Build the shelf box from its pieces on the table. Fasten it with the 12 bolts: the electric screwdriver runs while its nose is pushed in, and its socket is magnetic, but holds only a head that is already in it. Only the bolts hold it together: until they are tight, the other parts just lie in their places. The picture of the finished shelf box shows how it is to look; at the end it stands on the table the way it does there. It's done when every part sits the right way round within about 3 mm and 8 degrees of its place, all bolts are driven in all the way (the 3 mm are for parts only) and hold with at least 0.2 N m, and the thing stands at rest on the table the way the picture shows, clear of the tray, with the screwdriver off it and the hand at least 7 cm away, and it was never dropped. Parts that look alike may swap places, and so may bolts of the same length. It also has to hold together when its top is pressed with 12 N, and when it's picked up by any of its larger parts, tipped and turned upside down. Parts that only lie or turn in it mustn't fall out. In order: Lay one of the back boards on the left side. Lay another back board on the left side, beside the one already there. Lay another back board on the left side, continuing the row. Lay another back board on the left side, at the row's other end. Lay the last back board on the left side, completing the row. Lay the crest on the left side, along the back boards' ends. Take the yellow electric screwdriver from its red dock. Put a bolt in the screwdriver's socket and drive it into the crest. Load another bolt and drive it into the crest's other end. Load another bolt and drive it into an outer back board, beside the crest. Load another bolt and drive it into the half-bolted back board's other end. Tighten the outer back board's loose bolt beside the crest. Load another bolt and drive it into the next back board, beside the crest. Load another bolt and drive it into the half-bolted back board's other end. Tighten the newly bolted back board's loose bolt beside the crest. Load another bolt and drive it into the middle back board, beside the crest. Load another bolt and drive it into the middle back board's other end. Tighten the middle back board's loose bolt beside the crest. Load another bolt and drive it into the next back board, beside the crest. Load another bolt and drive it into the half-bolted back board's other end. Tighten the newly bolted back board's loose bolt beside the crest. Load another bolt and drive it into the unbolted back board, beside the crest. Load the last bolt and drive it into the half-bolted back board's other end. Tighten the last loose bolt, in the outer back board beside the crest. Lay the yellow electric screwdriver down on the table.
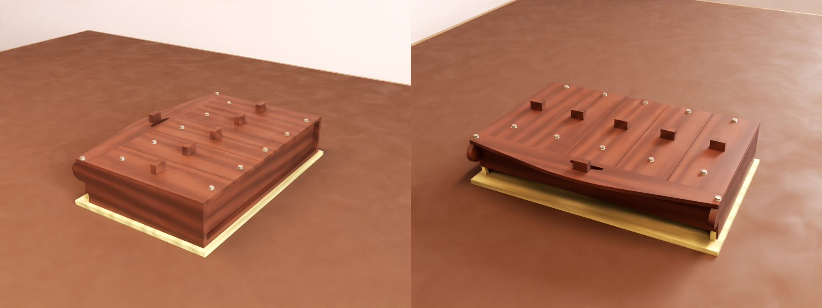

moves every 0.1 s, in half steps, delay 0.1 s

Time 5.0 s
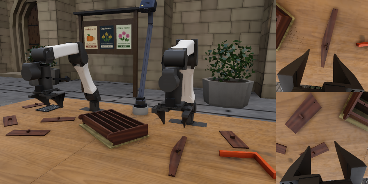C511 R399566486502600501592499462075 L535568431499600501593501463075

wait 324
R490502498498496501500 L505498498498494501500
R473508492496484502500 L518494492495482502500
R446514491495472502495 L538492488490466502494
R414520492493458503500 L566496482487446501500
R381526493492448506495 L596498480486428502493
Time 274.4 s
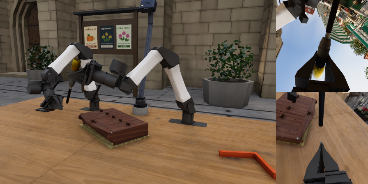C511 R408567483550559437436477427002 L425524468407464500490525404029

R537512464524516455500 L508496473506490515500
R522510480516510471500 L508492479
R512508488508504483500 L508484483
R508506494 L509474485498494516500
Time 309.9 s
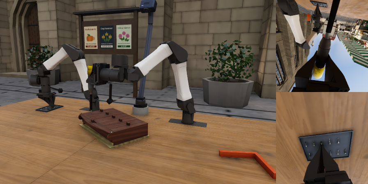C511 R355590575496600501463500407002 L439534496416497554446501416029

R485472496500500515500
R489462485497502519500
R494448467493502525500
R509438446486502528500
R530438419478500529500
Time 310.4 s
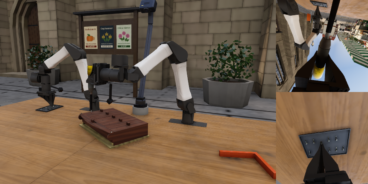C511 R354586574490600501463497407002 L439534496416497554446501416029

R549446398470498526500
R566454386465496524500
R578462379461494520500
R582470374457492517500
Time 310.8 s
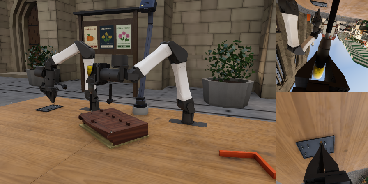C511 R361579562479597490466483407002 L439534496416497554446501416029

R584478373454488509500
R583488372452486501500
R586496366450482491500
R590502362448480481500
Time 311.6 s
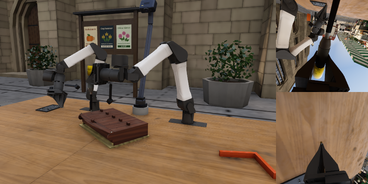C511 R389578529494587452480452415002 L439534496416497554446501416029

R623484407457478458500
R627480420460478454500
R630476434464478453500
R629472446467480449500
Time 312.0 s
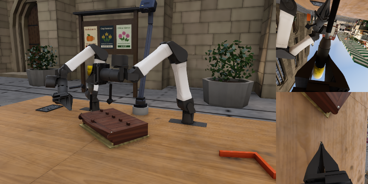C511 R407578517518578440481443420002 L439534496416497554446501416029

R630470458470478447500
R625470471475478448500
R613472483480480454500
R591476493485484461500
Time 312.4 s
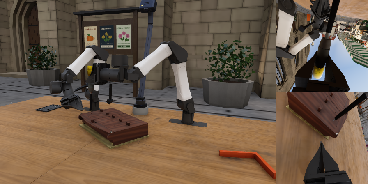C511 R426576513543565437478440423002 L439534496416497554446501416029

R566480497490488472500
R543484499491492480500
R525490498
R514494498495498493500
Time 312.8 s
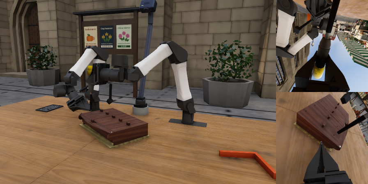C511 R435574513555557439475441423002 L439534496416497554446501416029

hold
R508496499
hold
hold
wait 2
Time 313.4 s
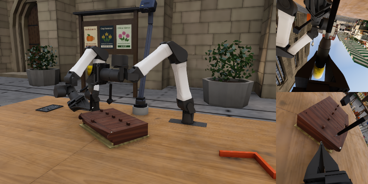C511 R436574513556556439475441423002 L439534496416497554446501416029

hold
hold
hold
hold
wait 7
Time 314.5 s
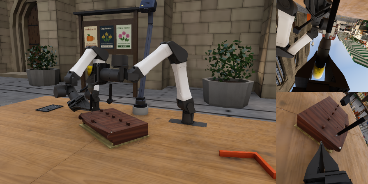C511 R436574513556556439475441423002 L439534496416497554446501416029

hold
hold
hold
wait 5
L498446501
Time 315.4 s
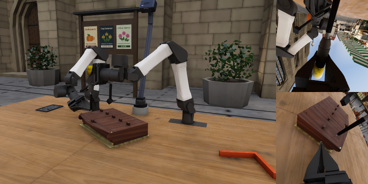C511 R436574513556556439475441423002 L439534496416497554446501416029

R502498499497500499500 L493462503494500516500
R500498500500500500500 L488482507496502511500
R498500501 L485488506497502508500
L485492505
L485494505
R500498500 L486490504497502508500
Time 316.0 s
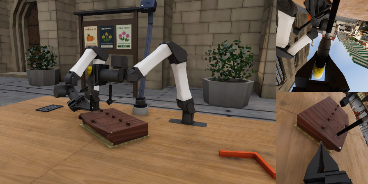C511 R436574513556556438475441423002 L438536496416498554446502416029

hold
hold
hold
hold
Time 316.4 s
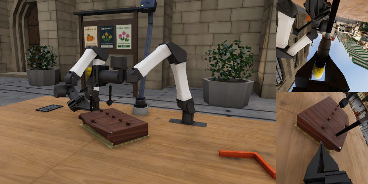C511 R436574513556556439475441423002 L438536496416498554446503416029

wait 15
L491482504
L495484502497504508500
L496486502
L497486503
L497486503499506507500
L498486505
hold
L497486508
hold
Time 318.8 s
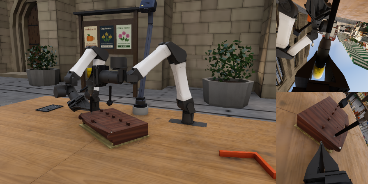C511 R436574513556556439475441423002 L438537497417498555445503417029

hold
L494480501498502510500
L491478495496498511500
L490478491496496511500
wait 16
L491480495496498511500
L490484498496500511500
L490486498
L490488498497500508500
L490492498
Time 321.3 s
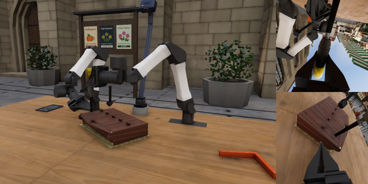C511 R436574513556556439475441423002 L438538496416499555445504416029

L492494497498500505500
L492506497500500500500
L494520496502498495500
L491520484501494497500
L487516471497488499500
L486514467498488501500
L486514469498488501500
L485514472498488501500
L485514472
hold
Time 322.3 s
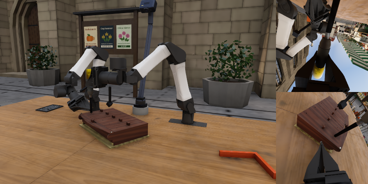C511 R436574513556556439475441423002 L437538495415499553447504416029

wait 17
L489514479
L493518488499494498500
L498540495503498488500
L504586498509498472500
L512626503516498456500
L520658511523500442500
L526674515526500436500
L528670514
L530668513
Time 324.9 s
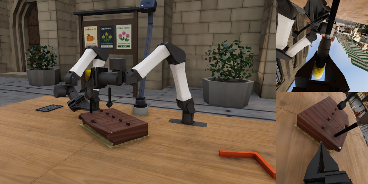C511 R436574513556556439475441423002 L437540496416500554446505416029

hold
hold
hold
L529666511525498437500
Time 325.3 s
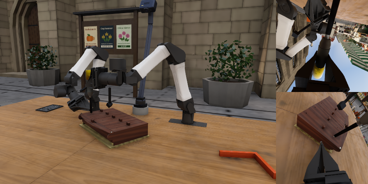C511 R436574513556556438475441423002 L437540496416500554446506416029

hold
hold
L531666511
L523638507521498449500
